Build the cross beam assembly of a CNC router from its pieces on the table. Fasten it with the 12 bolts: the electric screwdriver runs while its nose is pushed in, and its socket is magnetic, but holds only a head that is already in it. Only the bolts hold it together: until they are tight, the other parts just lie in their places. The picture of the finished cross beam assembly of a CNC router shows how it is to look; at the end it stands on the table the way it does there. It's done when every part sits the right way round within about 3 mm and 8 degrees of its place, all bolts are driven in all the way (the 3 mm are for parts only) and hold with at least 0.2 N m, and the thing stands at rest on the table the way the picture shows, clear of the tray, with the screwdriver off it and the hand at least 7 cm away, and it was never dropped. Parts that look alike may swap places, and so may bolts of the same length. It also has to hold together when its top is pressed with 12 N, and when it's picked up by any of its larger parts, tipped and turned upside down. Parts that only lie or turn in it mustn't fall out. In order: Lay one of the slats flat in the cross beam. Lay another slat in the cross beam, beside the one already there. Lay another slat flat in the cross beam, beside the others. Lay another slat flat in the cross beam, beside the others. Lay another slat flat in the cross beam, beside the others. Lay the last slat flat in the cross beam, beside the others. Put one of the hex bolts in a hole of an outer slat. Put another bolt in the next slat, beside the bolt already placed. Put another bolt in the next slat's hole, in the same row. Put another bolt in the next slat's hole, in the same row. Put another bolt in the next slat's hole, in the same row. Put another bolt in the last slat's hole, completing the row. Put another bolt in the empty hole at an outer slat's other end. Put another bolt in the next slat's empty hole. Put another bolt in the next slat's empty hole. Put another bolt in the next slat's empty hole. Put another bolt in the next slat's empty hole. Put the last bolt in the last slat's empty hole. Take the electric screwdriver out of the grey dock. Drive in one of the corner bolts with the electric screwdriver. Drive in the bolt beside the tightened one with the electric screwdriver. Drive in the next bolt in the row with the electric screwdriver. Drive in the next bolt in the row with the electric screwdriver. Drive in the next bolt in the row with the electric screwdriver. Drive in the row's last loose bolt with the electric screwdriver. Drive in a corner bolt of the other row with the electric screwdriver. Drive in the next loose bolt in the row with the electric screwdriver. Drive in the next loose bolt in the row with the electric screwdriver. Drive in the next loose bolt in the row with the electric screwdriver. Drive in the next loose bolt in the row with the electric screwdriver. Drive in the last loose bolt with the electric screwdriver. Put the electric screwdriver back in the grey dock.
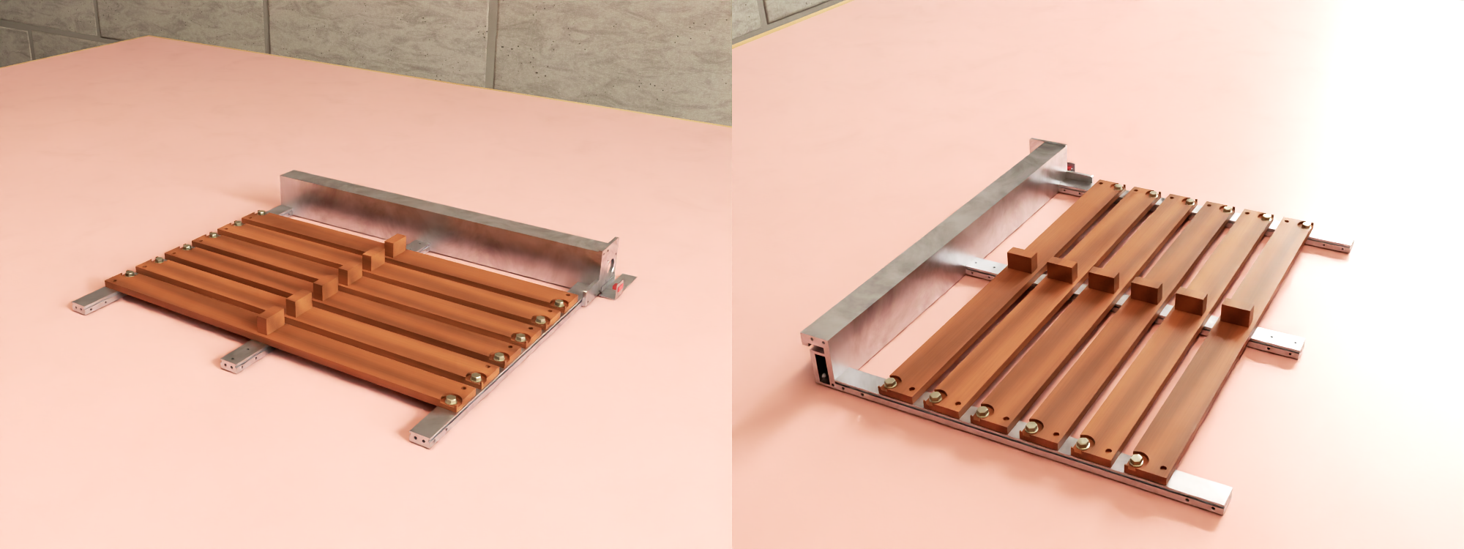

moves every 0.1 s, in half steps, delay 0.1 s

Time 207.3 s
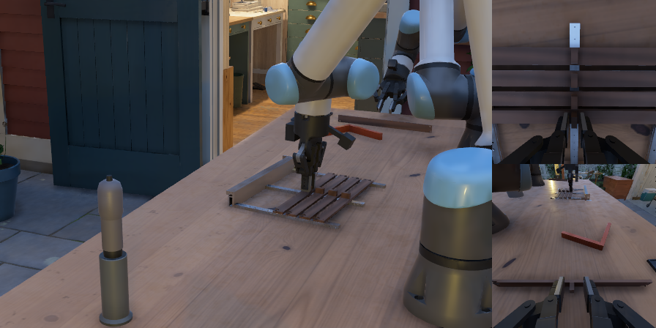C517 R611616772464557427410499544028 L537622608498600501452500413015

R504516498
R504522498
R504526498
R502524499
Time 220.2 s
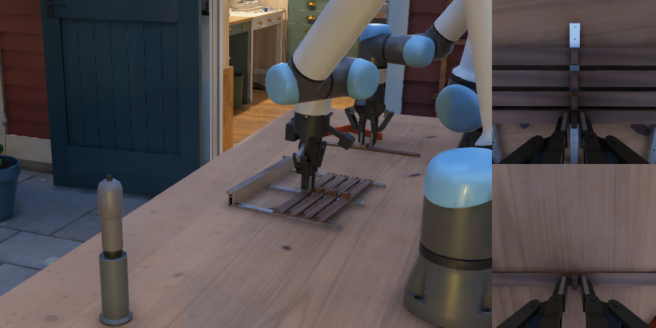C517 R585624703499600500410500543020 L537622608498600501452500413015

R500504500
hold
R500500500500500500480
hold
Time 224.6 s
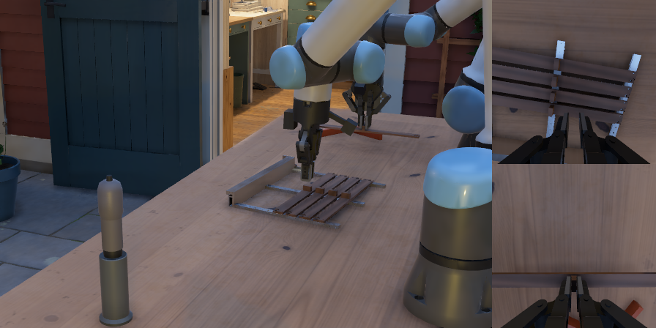C517 R581609695500600500406500535007 L535612594498600501471501404015

R448484412498462501500 L482496396497436499500
R447494410498458501500 L484498399497434499500
R446498413496454502500 L486498405498432501513
R445502415496452502500 L487496411498432501500
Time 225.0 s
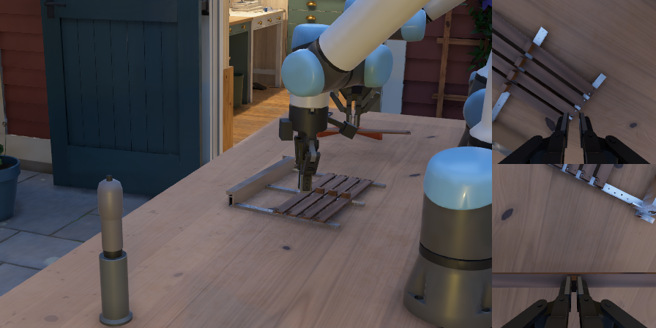C517 R570606677500600500400500507007 L531611572498600501518501402016

R445502415498450501500 L486496414497430499500
R446500413498448501500 L484496415497430499500
R447500410496448502500 L485498416497432499500
R448502409496448502500 L487498420497432499500
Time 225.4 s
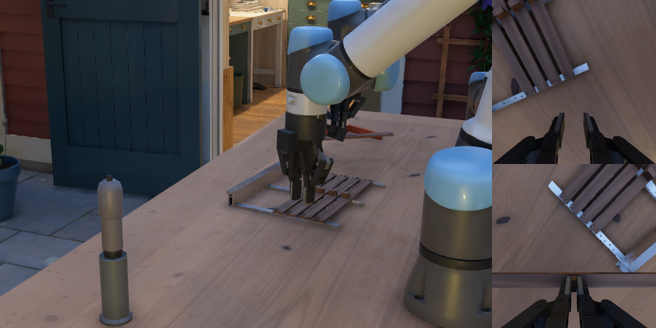C517 R558605658500600500405500469007 L528610553499600500565501424028

R447504410498448501500 L488498422497432499500
R448502412498450501500 L486498423498432501500
R448502412497452499500 L488498422498432501500
R444504409496456500500 L489496421497432499500
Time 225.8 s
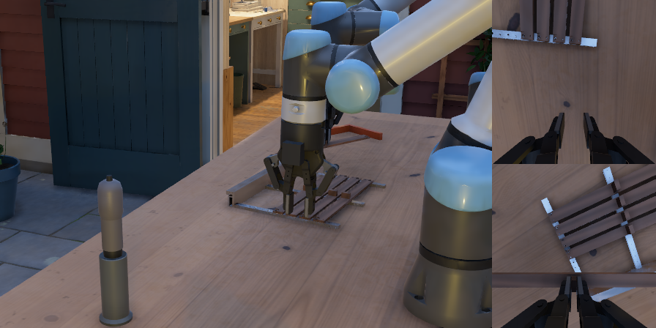C517 R547605639501600499423500436007 L526610536499600500594501465028

R444508409498460501500 L489496421497430499500
R448512414498464501500 L488496422497430499500
R455520424498470501500 L487496425499432498500
R460532439498478501500 L486496423499432498500
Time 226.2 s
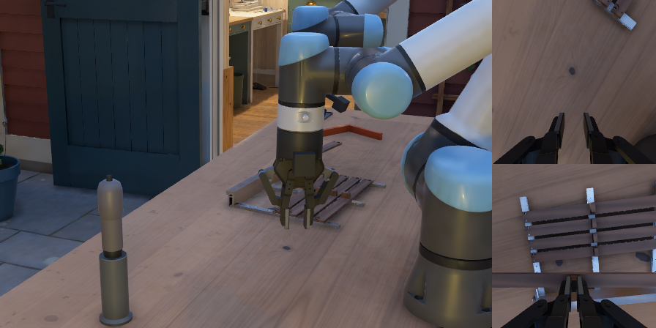C517 R535608618502600499446500416007 L523609518500600499597500522028

R471538456499488503500 L486498423497432499500
R484542475498494501500 L486498423498432501500
R493538490 L487496425498432501500
R499528498 L486496423497432499500
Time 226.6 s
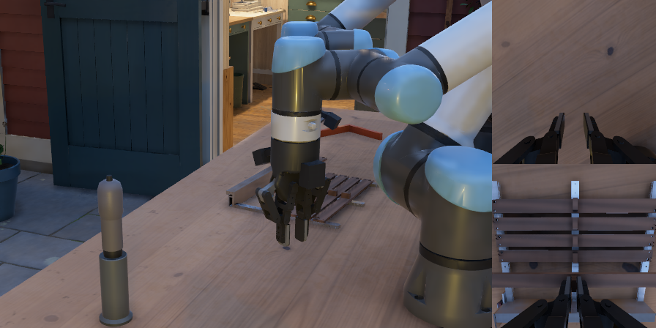C517 R530615612502600499451500413007 L521609503500600500579500562028

R500516500 L487496420499432498500
L489496421500432500500
L488496419498432501500
L487496416497432499500
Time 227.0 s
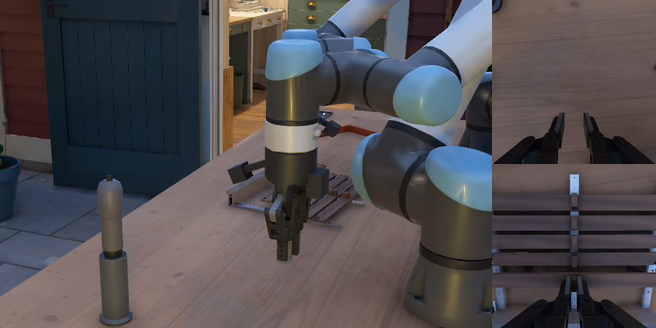C517 R530618612501600498451499413007 L518608487501600500538500593028

L488496413499432498500
L487498411500432500500
L484498406498432501500
L483498402497434499500
